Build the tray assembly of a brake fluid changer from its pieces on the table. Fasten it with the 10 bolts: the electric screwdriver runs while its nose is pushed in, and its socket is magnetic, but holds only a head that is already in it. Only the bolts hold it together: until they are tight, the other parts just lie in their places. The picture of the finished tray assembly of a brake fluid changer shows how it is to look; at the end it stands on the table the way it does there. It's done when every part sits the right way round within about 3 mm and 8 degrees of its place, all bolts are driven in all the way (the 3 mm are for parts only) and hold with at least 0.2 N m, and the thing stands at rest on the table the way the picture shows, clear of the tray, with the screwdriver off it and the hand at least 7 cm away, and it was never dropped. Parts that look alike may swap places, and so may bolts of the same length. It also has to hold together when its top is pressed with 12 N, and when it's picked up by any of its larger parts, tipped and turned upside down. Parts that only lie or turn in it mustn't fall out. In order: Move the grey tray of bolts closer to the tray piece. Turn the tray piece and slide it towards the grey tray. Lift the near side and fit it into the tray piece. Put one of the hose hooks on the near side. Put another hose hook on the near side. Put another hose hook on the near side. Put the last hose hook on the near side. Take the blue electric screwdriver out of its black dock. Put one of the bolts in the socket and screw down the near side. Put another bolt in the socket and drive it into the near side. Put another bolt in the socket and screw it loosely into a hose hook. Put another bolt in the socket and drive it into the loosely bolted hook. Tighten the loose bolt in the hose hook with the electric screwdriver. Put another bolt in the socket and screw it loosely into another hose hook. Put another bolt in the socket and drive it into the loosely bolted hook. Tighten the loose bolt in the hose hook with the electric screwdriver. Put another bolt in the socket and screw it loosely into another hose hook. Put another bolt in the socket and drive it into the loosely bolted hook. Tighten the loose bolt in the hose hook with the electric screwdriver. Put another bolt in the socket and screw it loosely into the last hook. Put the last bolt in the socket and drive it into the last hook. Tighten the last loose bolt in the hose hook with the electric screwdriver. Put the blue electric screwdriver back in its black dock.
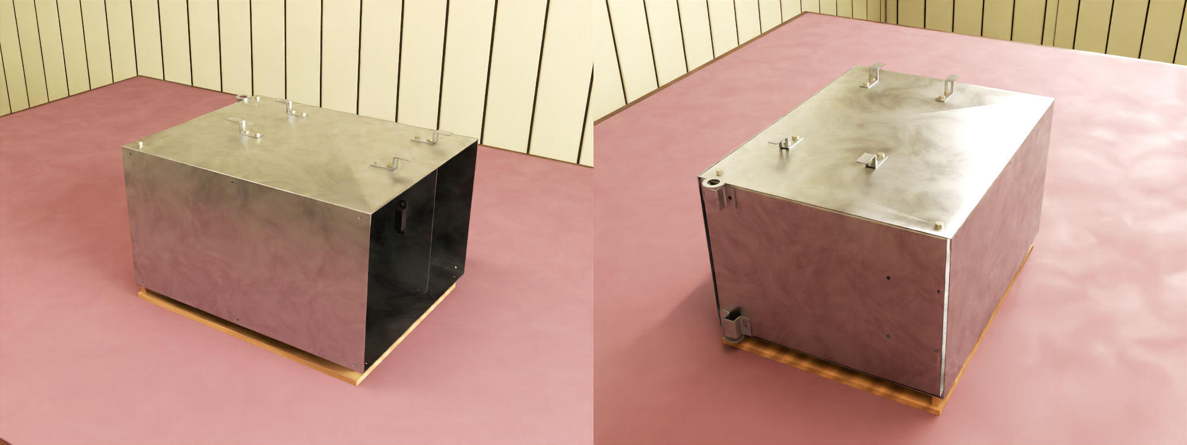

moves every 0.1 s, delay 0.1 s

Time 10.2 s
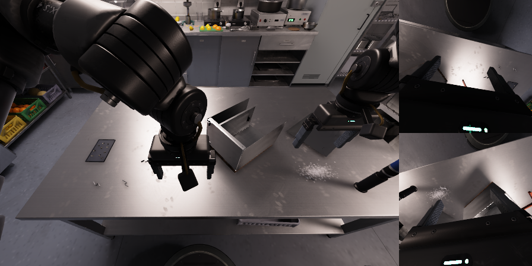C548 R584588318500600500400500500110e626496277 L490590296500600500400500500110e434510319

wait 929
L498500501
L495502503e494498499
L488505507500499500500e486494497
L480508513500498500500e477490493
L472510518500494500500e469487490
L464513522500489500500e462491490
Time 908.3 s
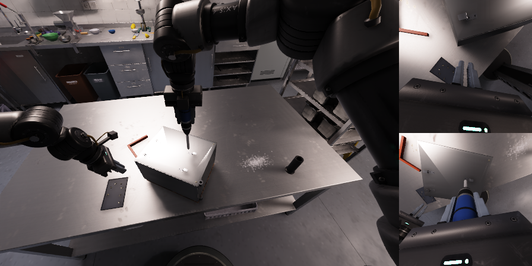C548 R487594349500600500600500500037e540510316 L420641325524596513564494423009e355551287

L467536485492490511500
L473540487493490510500
L476541489494491510500
L481543491494492509500
L485543493495494507500e512519516
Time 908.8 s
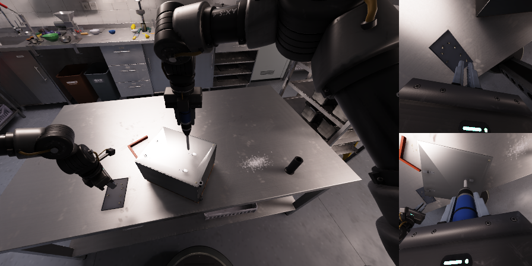C548 R487594349500600500600500500037e540511316 L406662319506600503576497435009e357560290

L490540495497495506500
L493535497499497504500
L497527498
L498520498500499501500
L500511499
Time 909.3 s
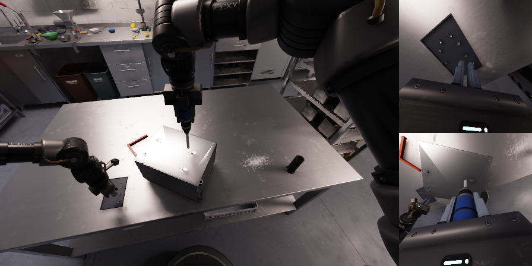C548 R487592349500600500600500500037e540509315 L403676318500600500579500439009e362566295

L500506499500500500500
L500503500
hold
L501500500
hold
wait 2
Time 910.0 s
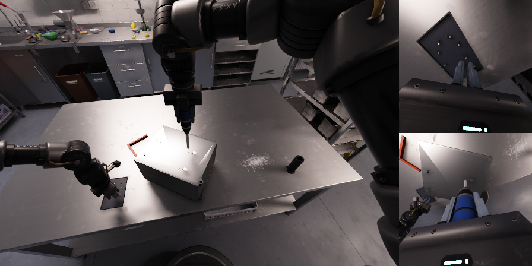C548 R487592349500600500600500500037e539509315 L403678318500600500579500439009e362567295

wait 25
R500501500
R501504501
R501507501
R501510501
R500511500
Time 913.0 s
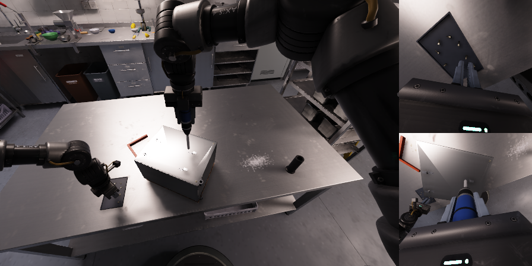C548 R487595349500600500600500500037e540511316 L403678318500600500579500439009e362567295

R500510499
R500507499
R500504500
R501502500
R500501499
